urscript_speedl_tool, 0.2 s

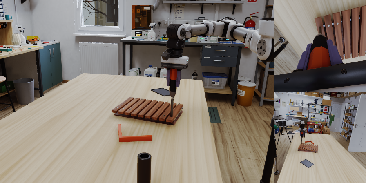R 164 298 1103, 0 100 0, -93 0 37, 31. Base. Camera 494, 0 29 96, 100 -1 0

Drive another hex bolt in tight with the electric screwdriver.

speedl(in_tool([0.000, 0.000, 0.000, 0.00, 0.00, 0.00]), a=5)
rq_move(255)
set_base([0.000, 0.000, 0.00])
